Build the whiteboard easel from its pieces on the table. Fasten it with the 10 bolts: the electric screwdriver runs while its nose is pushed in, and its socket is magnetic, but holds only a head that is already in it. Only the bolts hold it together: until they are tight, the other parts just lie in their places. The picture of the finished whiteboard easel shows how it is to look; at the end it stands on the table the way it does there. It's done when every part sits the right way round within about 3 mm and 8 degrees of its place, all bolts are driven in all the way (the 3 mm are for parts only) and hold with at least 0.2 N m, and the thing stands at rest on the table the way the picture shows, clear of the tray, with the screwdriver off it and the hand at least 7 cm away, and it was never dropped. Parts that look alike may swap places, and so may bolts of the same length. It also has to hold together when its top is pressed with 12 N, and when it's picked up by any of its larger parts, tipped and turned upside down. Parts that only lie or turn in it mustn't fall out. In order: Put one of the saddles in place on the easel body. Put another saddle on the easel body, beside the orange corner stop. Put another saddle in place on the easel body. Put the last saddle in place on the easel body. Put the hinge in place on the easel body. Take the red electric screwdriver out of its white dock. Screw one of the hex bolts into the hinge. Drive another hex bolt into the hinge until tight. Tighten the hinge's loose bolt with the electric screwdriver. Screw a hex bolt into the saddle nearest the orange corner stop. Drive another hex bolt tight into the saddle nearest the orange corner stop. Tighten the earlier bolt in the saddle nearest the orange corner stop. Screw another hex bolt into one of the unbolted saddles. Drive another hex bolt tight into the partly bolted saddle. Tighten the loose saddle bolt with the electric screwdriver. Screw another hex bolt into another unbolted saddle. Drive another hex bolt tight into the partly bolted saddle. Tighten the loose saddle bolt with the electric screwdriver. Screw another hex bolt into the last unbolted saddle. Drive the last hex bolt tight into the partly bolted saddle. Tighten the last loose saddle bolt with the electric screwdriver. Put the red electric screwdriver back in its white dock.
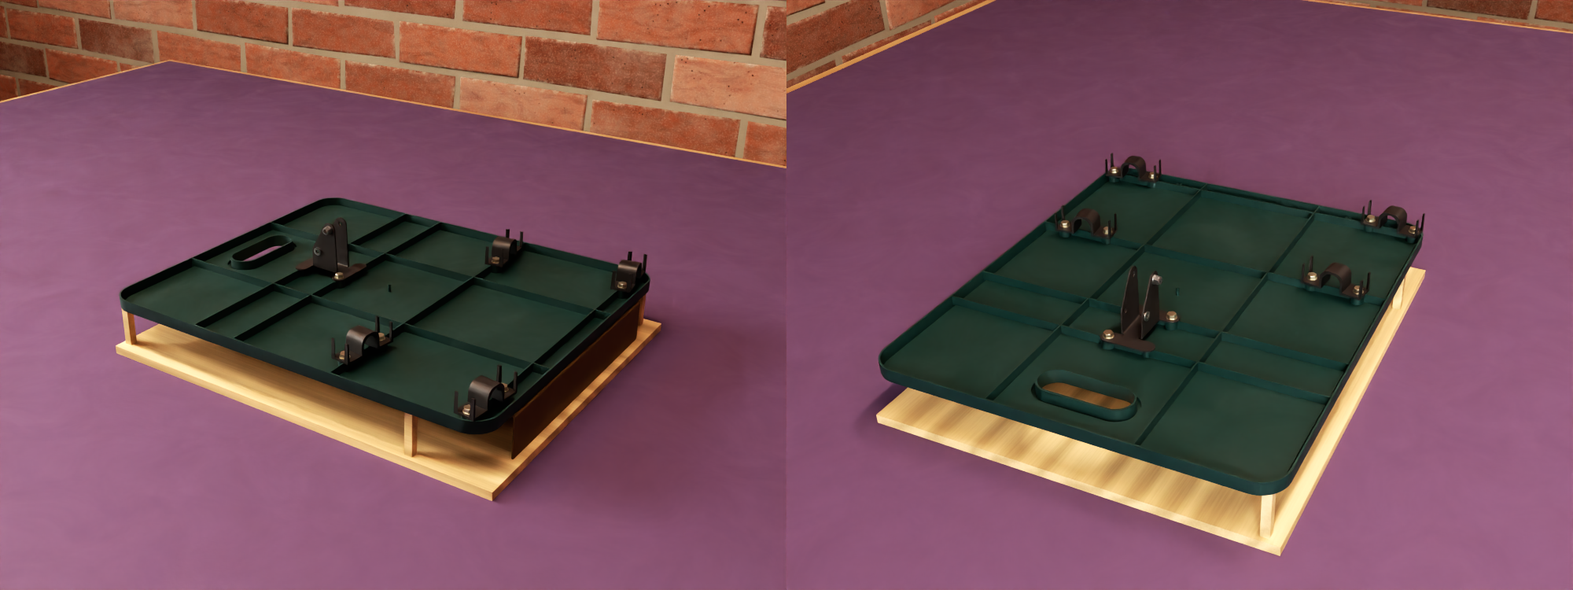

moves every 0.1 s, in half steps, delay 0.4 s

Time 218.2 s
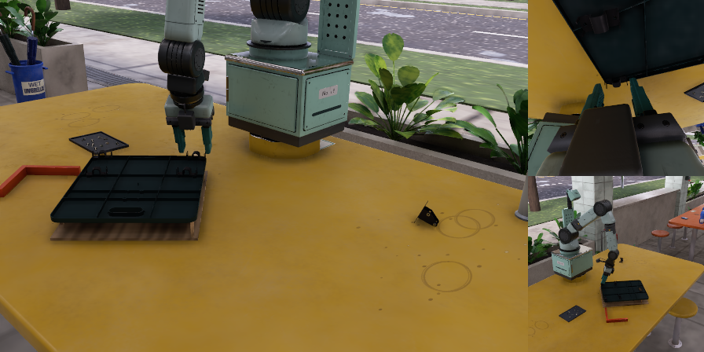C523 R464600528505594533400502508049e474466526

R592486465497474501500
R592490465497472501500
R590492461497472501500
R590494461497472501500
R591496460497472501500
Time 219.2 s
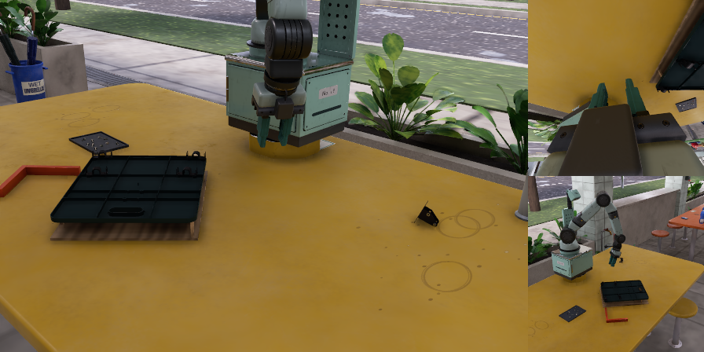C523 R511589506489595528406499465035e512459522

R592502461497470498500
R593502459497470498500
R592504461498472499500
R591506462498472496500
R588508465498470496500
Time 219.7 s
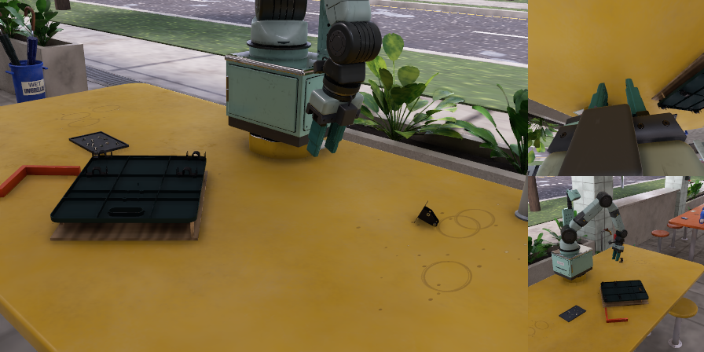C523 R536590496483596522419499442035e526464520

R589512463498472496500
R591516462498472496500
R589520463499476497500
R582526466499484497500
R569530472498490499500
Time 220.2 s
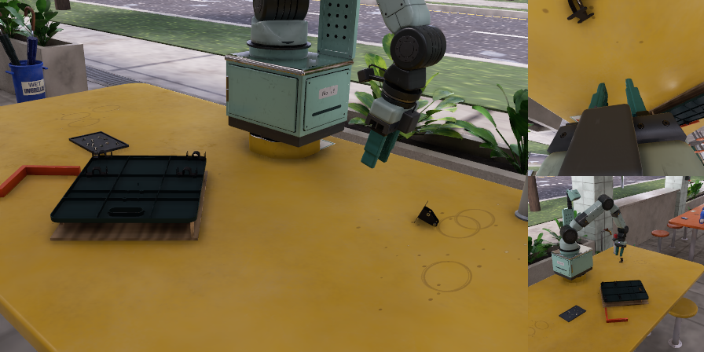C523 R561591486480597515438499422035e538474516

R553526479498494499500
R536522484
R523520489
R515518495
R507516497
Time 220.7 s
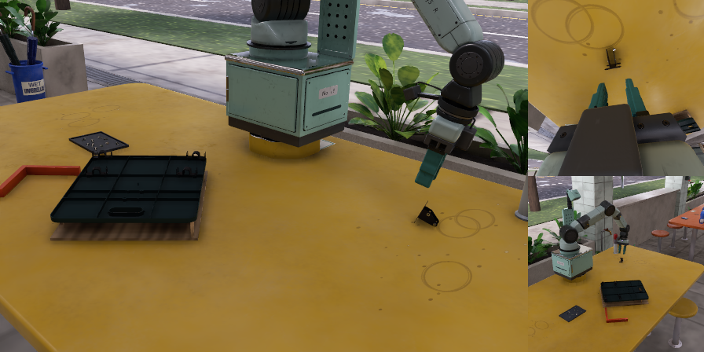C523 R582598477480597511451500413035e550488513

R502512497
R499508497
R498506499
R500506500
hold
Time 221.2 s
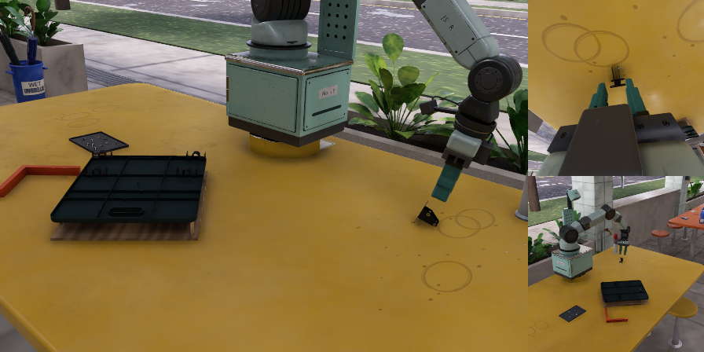C523 R587602475480597511452500413035e552494512

R500500500500498500500
hold
hold
hold
hold
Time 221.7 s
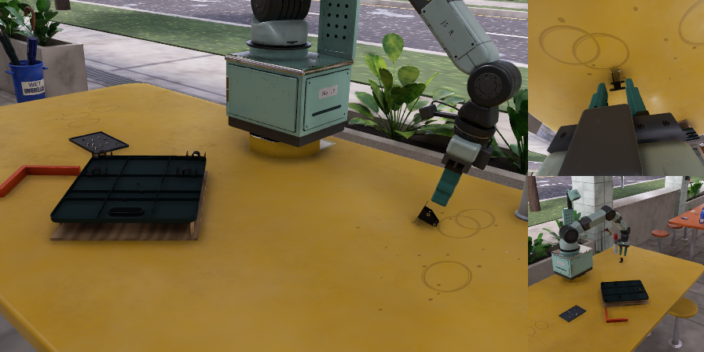C523 R587604475480597511452500412035e553495512

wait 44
R499504502
R497512501
R496520502
R495528504500502500500
R494532506
R493530503
R494524501
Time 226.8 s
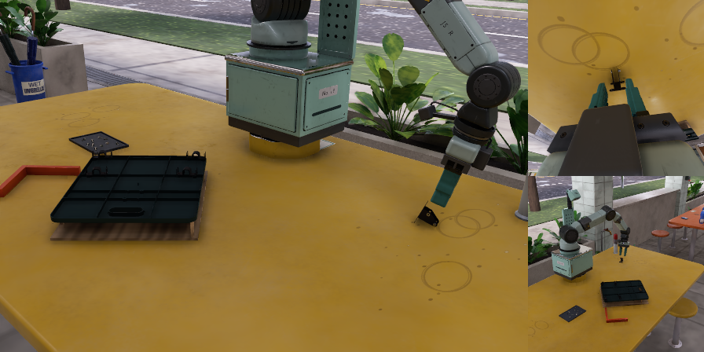C523 R586605475480597511452500412035e553496511

R496518502
R496512502
R497508501500500500475
hold
hold
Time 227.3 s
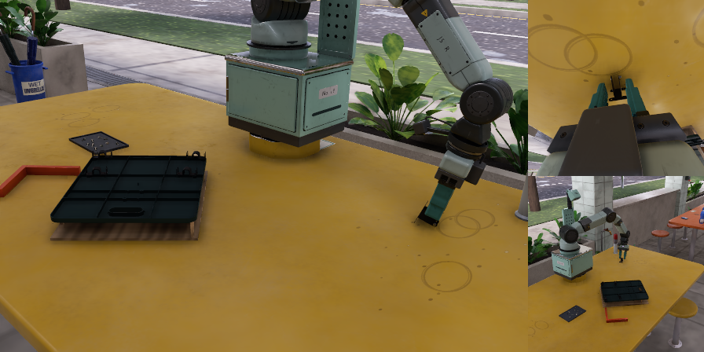C523 R585613476480597511451500413035e553500510

hold
hold
hold
hold
R500500500500500500490
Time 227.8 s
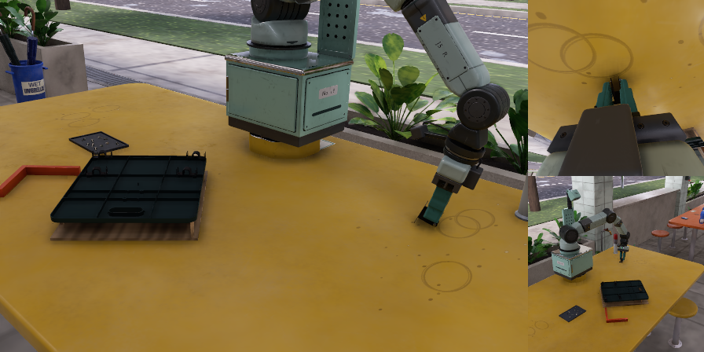C523 R585614476480597511451500413016e553501510

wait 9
Re509498505
hold
hold
hold
hold
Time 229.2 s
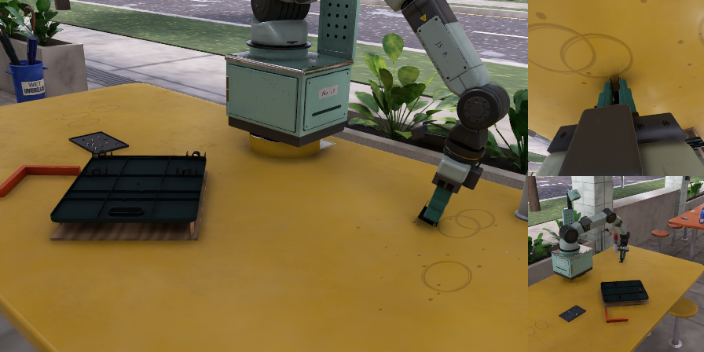C523 R585614476480597511451500413016e554501511

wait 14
R502496501
R502488501
R497474501
R491462499
R468458499500498500500
R436462501500496500500
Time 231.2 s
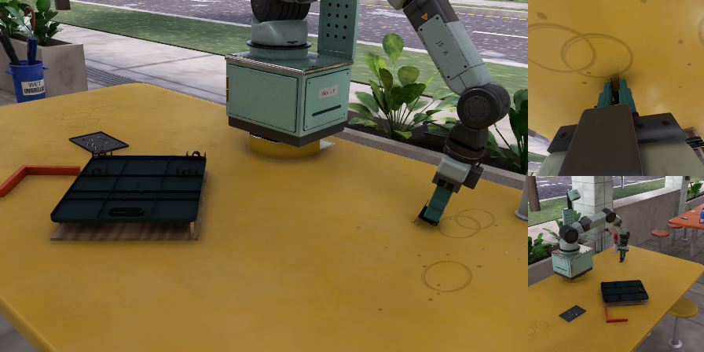C523 R585613476480597511451500413016e554499511

R411472499498494499500
R397484500500494500500
R390492500500494500500
R393496502500492500500
R393500502500492500500
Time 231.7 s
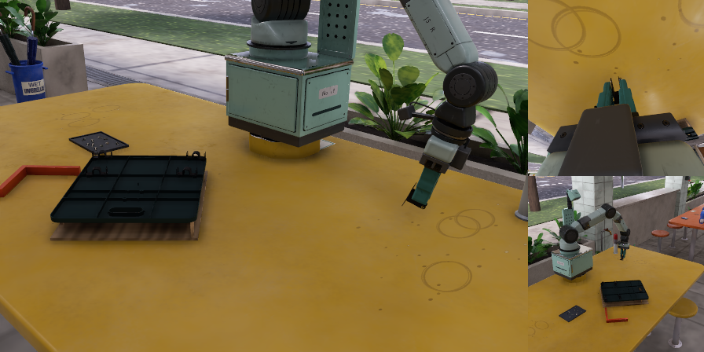C523 R573604476481598509454499411016e546487512

R391504498501494503500
R402510498501494503500
R416516500
R436522501500496500500
R457526502
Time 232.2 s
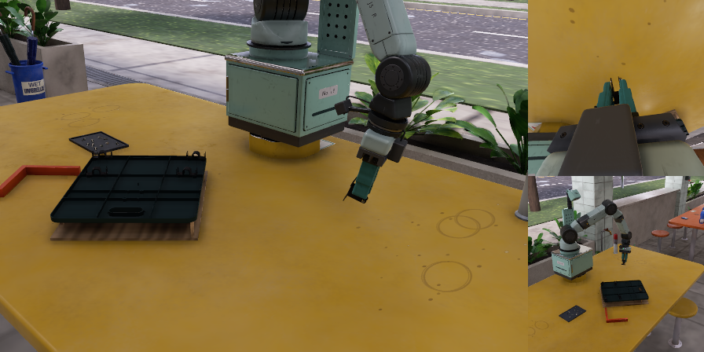C523 R546603476480598508459499409016e533479511

R473526502
R488522500
R496518500
R498516499
R500512500
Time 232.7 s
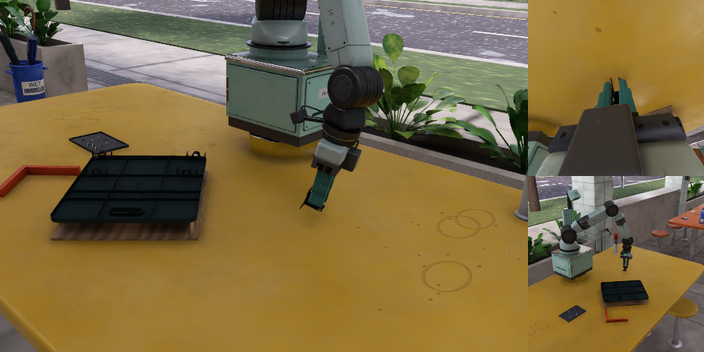C523 R527609476479598508462499407016e522480508

R500508500
R500506500
R501504498
hold
R502502501
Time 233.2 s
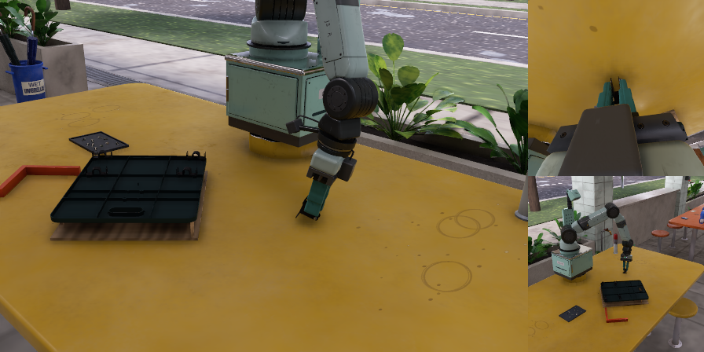C523 R527613476479597508462499407016e523483507

hold
R500500500
hold
hold
hold
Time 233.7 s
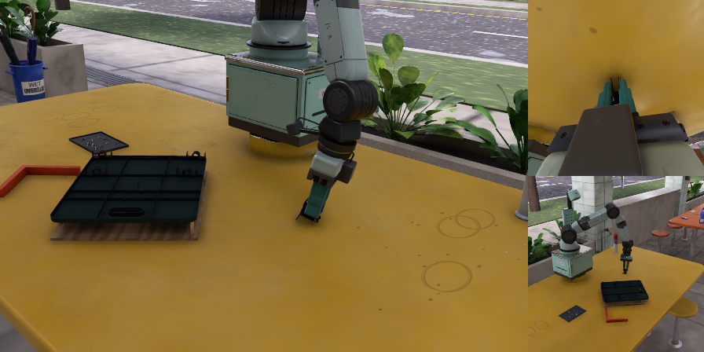C523 R527613476479597508462499407016e523484506

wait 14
R500502500
R500506500
hold
hold
hold
hold
hold
hold
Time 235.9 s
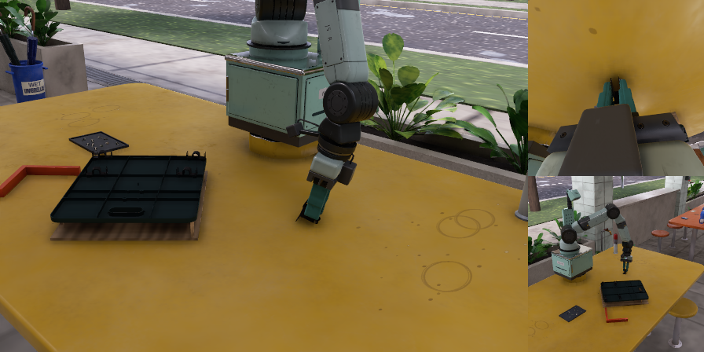C523 R527614476479597508462499407016e523485506

hold
hold
hold
hold
R500500500500500500520
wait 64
R500496500
R503488499
R504478498502500504500
R506472499504500509500
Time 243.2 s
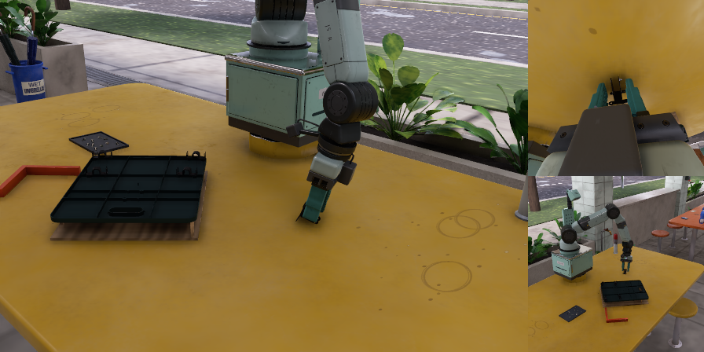C523 R527614476479597508462499407036e523485506

R506472499511500523500
R505476496520500543500
R508482495525500558500
R512484496527500563500
R518490494525500562500
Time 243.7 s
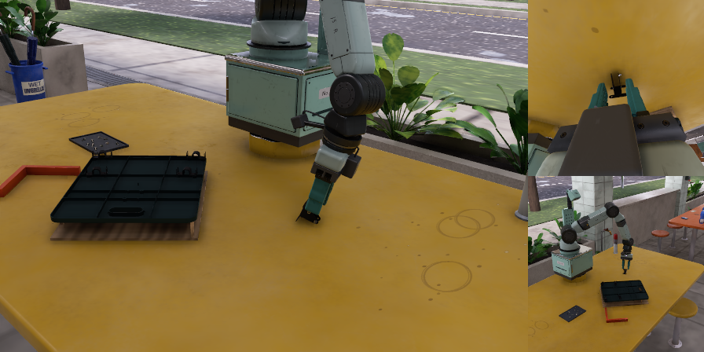C523 R528608476471595512462500407036e527483507

R518496494524500560500
R518498494521500553500
R515500495516498543500
R509504496512498531500
R504510498508500521500
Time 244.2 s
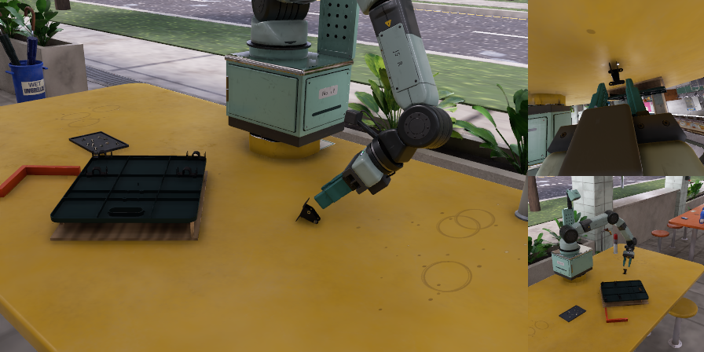C523 R532605474428562531462501408036e549509506

R498512499504500512500
R493512503
R491510504
R492506502
R494504501
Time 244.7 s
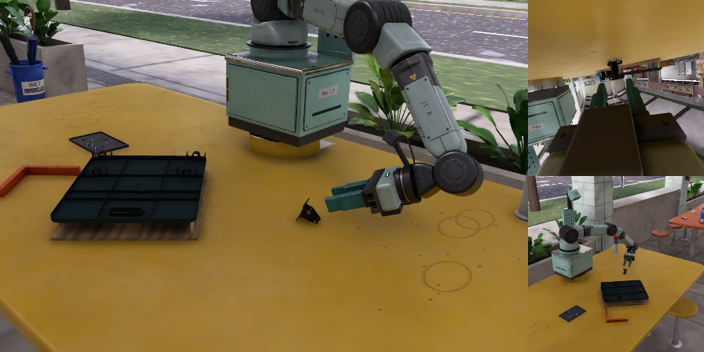C523 R534606473415538536462501408036e555532508

R497504501
R497502501
hold
hold
hold
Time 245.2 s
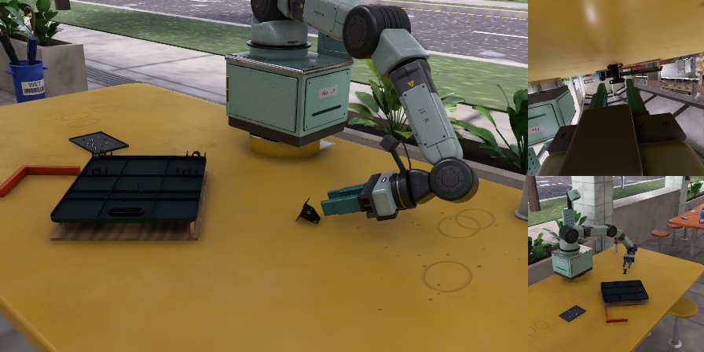C523 R532608474414538535462500408036e555532508

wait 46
R497502501
R492506502
R484512507
R478518510
R476520509
R479518508
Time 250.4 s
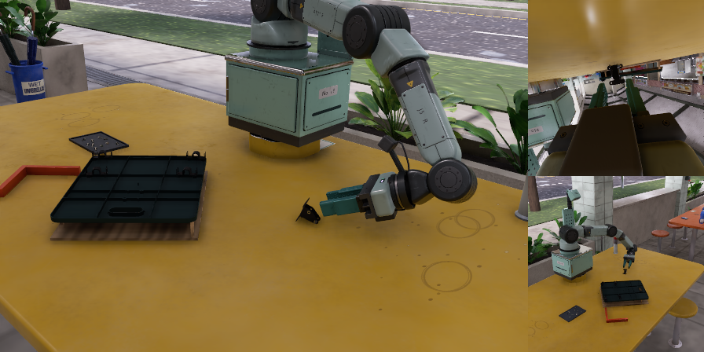C523 R531608474414538535462500408036e554532508

R481514507
R487510506
R492506502
R494504501500498500474
R496502502
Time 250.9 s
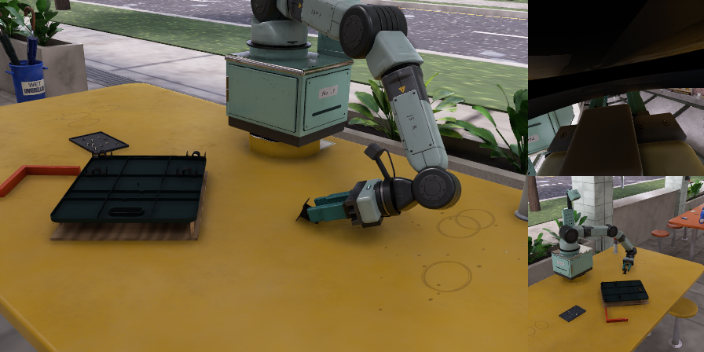C523 R526613477414537535462500408036e552532507

hold
hold
hold
hold
hold
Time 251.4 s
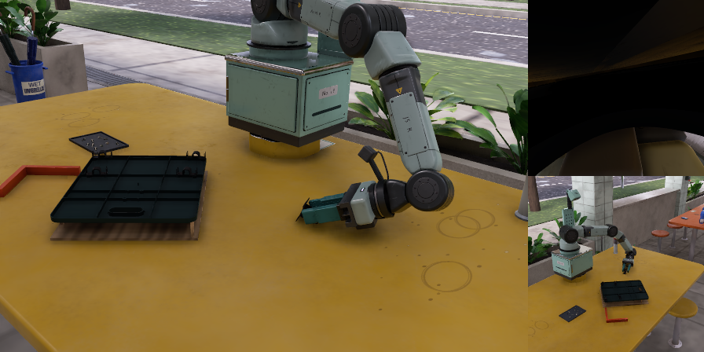C523 R524614477414537535463500407020e552531507

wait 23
R500498500
R502490501
R499478502498502499500
R494464501497502501500
R486450501491508504500
R476442501480518506500
R467440501467526508500
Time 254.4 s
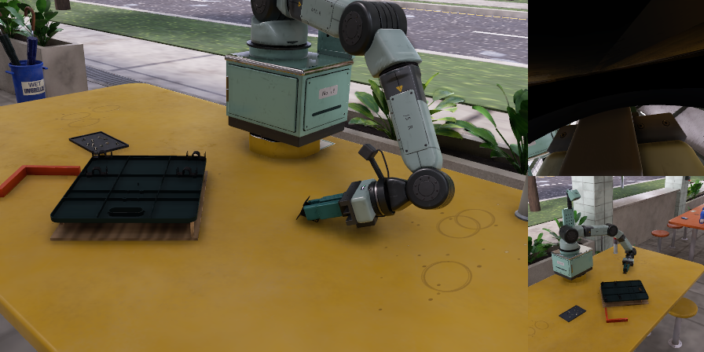C523 R524612477414538535462500407016e552529507

R465448500459532513500
R466456498456538515500
R467466501456540518500
R465470500456540518500
R462476500458540519500
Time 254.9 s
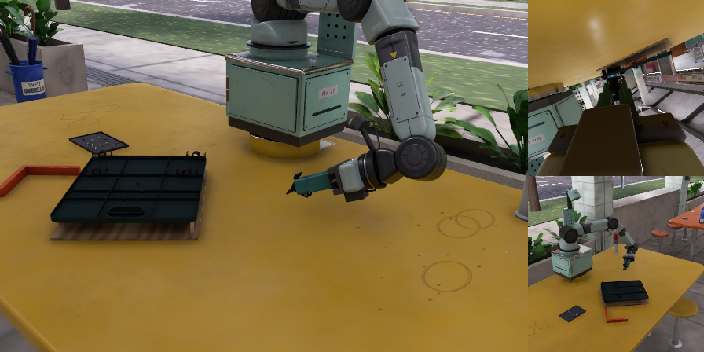C523 R517597478418541541448477418016e549512506

R461480499458540519500
R461484499460542520500
R460486501460542522500
R458488500462542524500
R455490500462544524500
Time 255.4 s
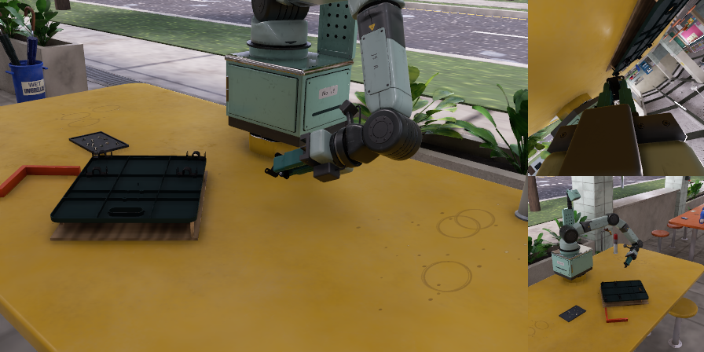C523 R509590478427546551432443454016e545506505

R457492502464544525500
R457494502464544525500
R455494500465544526500
R455496500467546527500
R457498502469546528500
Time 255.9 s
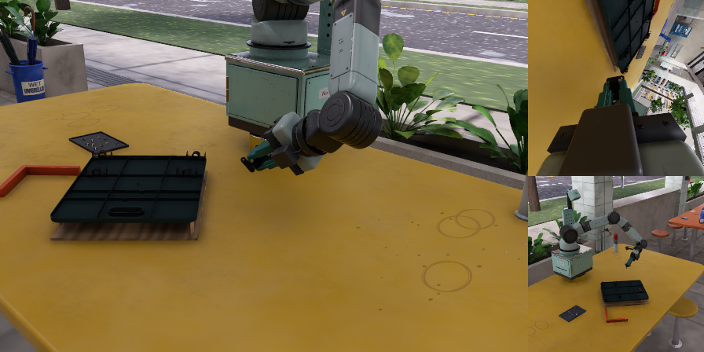C523 R496587478440553560441420512016e537502503

R457500502470546529500
R457500502470546529500
R454500502472548530500
R455500500475548529500
R455502500475548529500
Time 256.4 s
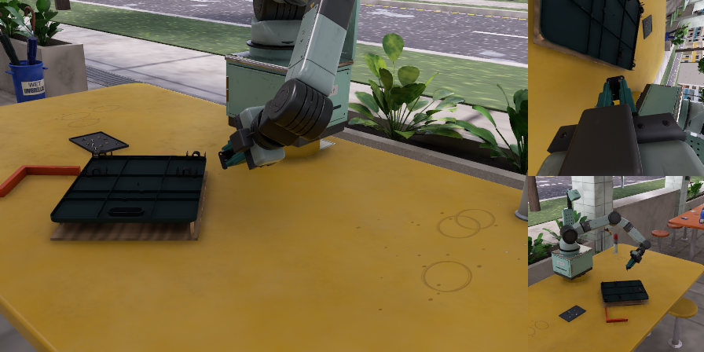C523 R484586478453559566477420555016e530502501

R454502502477548530500
R454504502478548531500
R455504500478550531500
R456504499481550531500
R456506499481550531500
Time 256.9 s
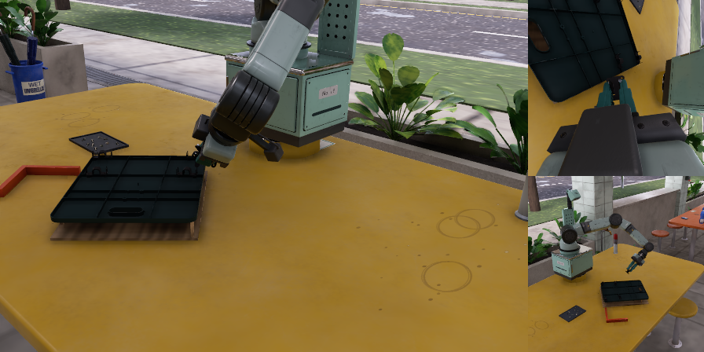C523 R472586478467564570527436572016e522505499

R456506499483550532500
R455508500486552531500
R457510502486552531500
R457514502488550530500
R452518501489550529500
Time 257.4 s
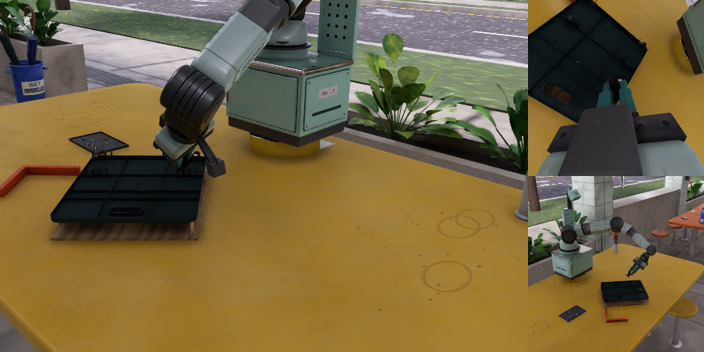C523 R460587478480568570574463556016e511509498

R452526501490546527500
R453530499494538522500
R461534499496524514500
R468534502497514508500
R480530502
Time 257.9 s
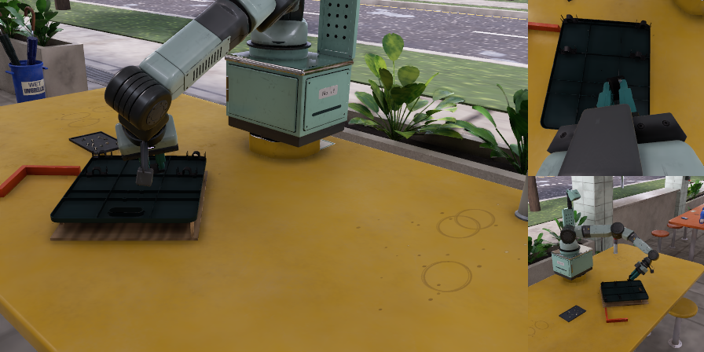C523 R447592479494572569598492517016e497518498

R490522501
R496516500499500502500
R498512499
R500510500
R500508500
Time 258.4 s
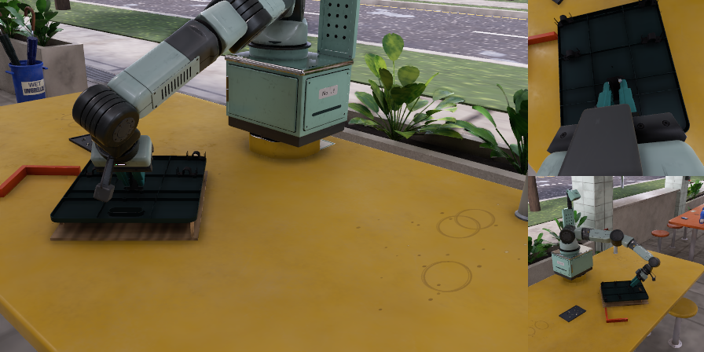C523 R440600479497573568600499505016e488527500

R500504500
R499502502
hold
hold
hold
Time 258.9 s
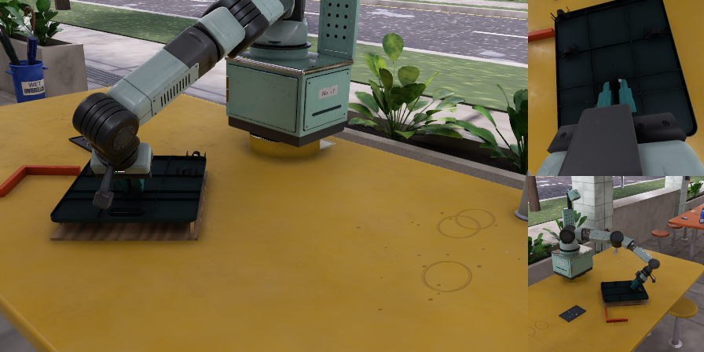C523 R440602479497573568600500505016e487528500

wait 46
R499504497
R498506496500502500500
R498506499
R498504499498502499500
hold
hold
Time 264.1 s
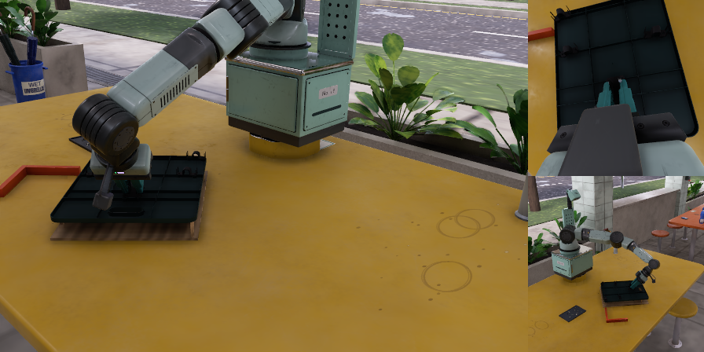C523 R440603479497573568600500504016e486530500

hold
R500500500
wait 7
R499500502
hold
hold
hold
hold
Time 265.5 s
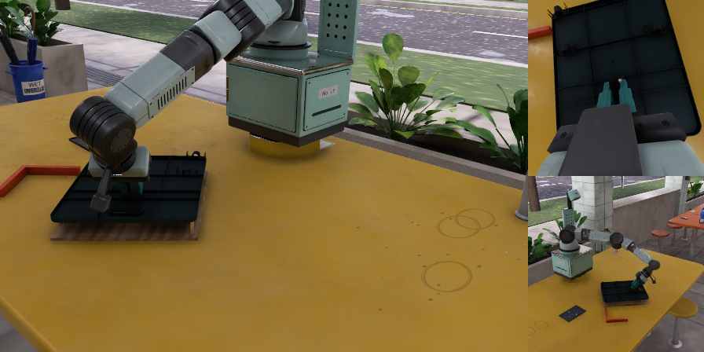C523 R439604479498574567600500503016e485530500

hold
hold
hold
hold
hold
hold
R500500500500500500519
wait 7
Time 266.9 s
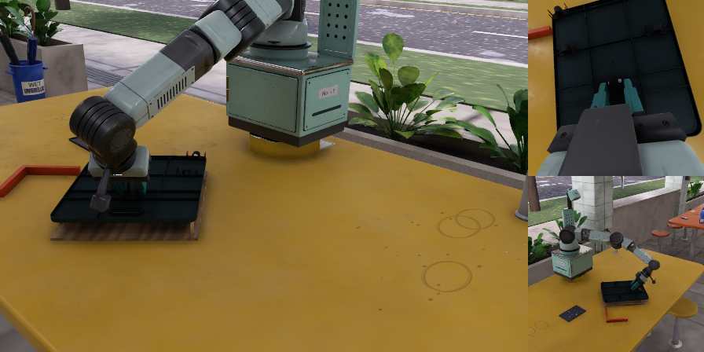C523 R439604479498574567600500503035e486530500

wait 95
R501498498
R500490496
R498480487
R499468478
R509456475501498498500
R527436479500494496500
R549424486498488492500
R564424492496480488500
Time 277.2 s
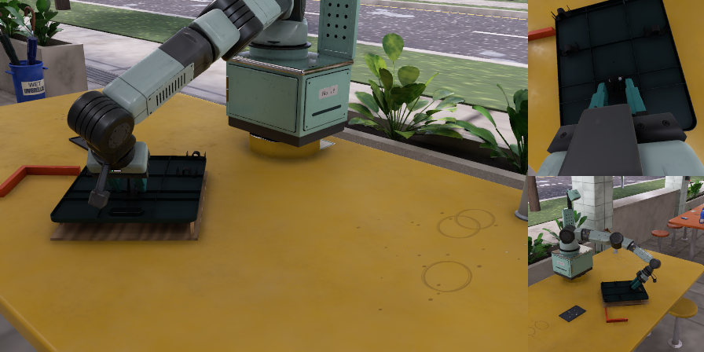C523 R439599476498574567600500503035e484530501

R567428499495474485523
R567432502494468482500
R564436502495462481500
R564444502495460478500
R564452502496458476500
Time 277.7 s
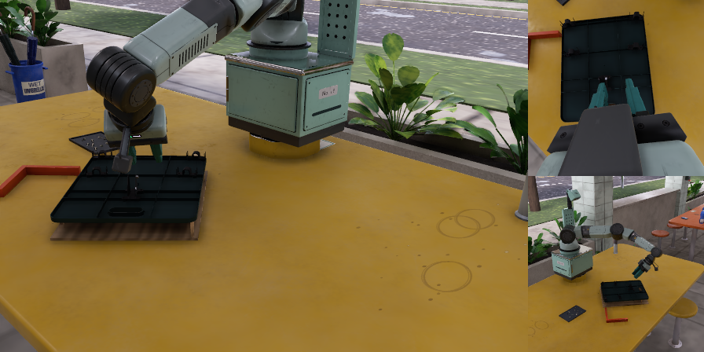C523 R452581473495576565598491517035e499510498

R568458504496456476500
R568464504498456477500
R570466505498454477500
R571470506496454479500
R572476505496456479500
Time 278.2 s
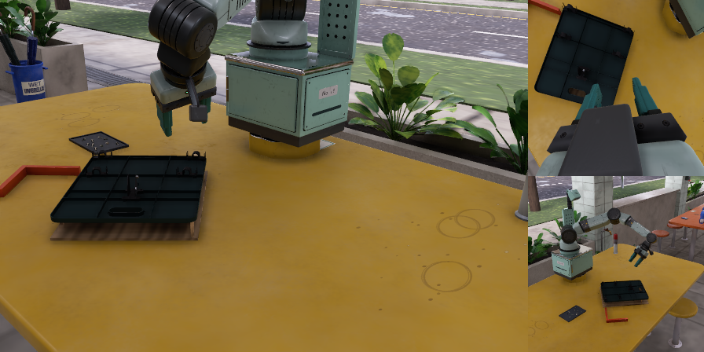C523 R470567474488581558581474553058e517488504

R575480504499456478500
R575484504499454478500
R577488505498454480500
R576488507498454480500
R576490507500454481500
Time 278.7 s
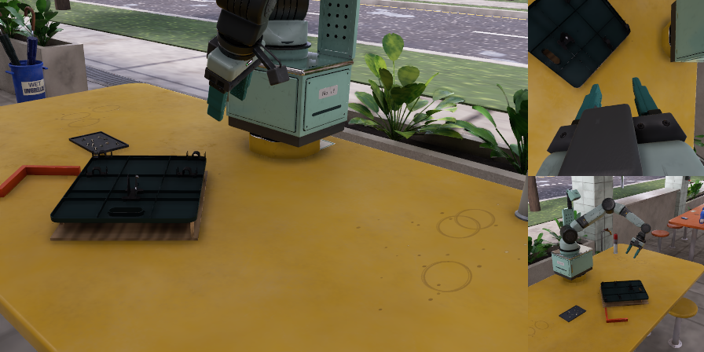C523 R489560475482585549546463581058e528473513

R577492505500454481500
R577496505500454481500
R577496505499454483500
R574498506501454484500
R574502506501454484500
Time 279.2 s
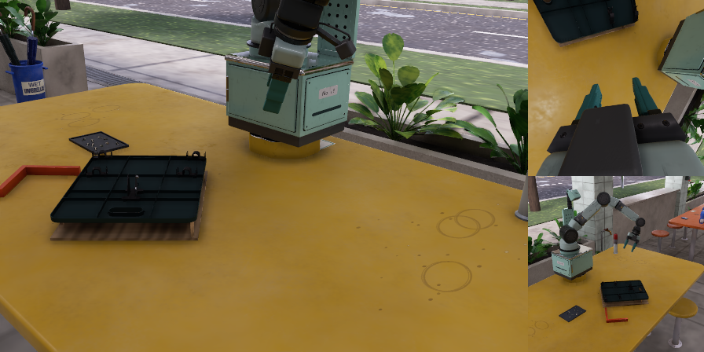C523 R509557476479589539500460592058e535464523

R576502507501454484500
R577500505501452484500
R577500505501452484500
R574500506501454484500
R576500507499452486500
